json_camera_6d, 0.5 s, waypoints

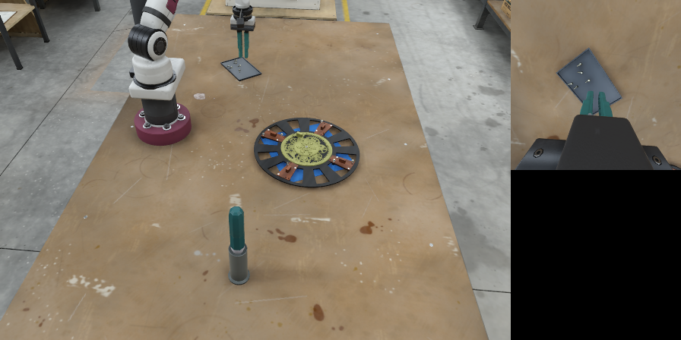R -43 -427 1518, 0 73 68, 99 11 -12, 10. Camera 1563, 0 -72 -69
{"arm": {"position": [-0.043, -0.427, 1.518], "rotation": [0.161, -0.673, 0.722, 0.987, 0.109, -0.118], "gripper": 0.010}}

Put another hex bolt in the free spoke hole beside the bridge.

{"arm": {"position": [-0.031, -0.464, 1.541], "rotation": [0.526, -0.584, 0.618, 0.850, 0.364, -0.381], "gripper": 0.010}}
